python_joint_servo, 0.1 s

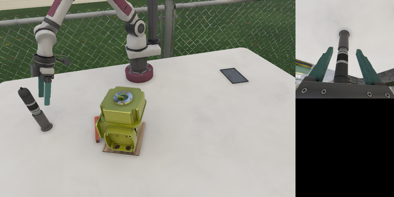R joints 57 32 100 -10 28 -2, 279 -434 143, 21 -35 -91, 86 51 0, 60. Camera 866 -125 561, -74 15 -65, 22 97 -4
arm.servo_j([0.989, 0.560, 1.737, -0.175, 0.486, -0.042])
arm.gripper.move(0.060)

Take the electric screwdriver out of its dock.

arm.servo_j([0.993, 0.588, 1.703, -0.173, 0.483, -0.025])
